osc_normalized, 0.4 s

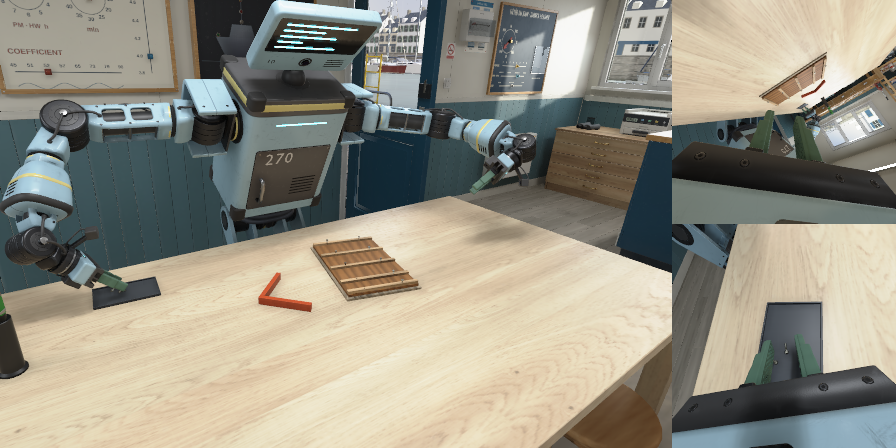R 209 -550 793, -13 71 -69, 98 18 0, 30. L 466 456 960, -17 -81 -56, 58 -54 60, 28. Base. Camera 1241 -632 1321, -76 54 -37, 57 82 3

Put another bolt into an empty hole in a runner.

[0.000, 0.000, -0.006, 0.000, 0.000, 0.000, 0.76, 0.000, 0.000, 0.000, 0.000, 0.000, 0.000, 0.49, 0.000, 0.000, 0.000]
